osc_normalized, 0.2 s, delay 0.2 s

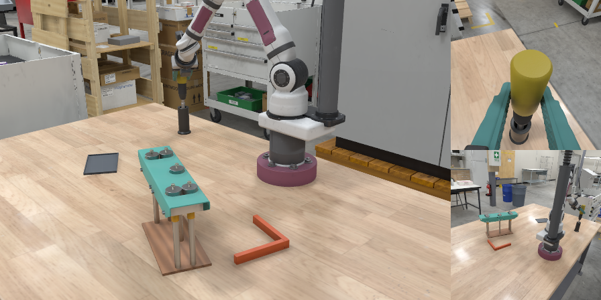R -20 -501 201, -41 -71 -58, -87 50 1, 35. Camera 1021 874 600, -62 -69 -36, -74 67 -2

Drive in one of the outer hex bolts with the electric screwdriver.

[0.042, 0.047, 0.193, -0.004, 0.010, 0.031, 0.38]
